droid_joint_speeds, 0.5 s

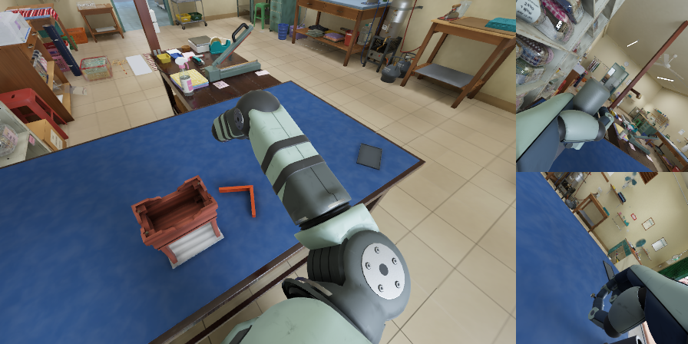R joints 113 19 0 68 68 -22 51, 473 -544 884, -11 -24 -96, -32 -91 27, 0, tips 15 33 90, 16 44 91, 6 37 56, -8 35 50. L joints 146 61 16 83 -36 -28 32, 590 306 1214, 17 -99 3, -99 -17 -1, 0, tips 29 -55 85, 17 -33 56, 5 -32 56, -8 -30 51. Torso joints 684. Base. Head -47 48. Camera 109 -56 1416, 46 -49 -74, -73 -69 0

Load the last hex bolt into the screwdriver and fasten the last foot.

[0.31, -0.11, -0.21, 0.31, -0.14, 0.32, -0.48, 1.00, -0.002, 0.001, -0.001, 0.000, 0.000, 0.000, 0.000, 0.000, 0.000, 0.000, 0.000, 0.000, 0.00, 0.00, 0.00, 0.00, 0.00, 0.00, 0.00, 1.00, 0.000, 0.000, 0.000, 0.000, 0.000, 0.000, 0.000, 0.000, 0.000, 0.000, 0.000, 0.000, 0.000, 0.000, 0.000, 0.000, 0.00, 0.00]
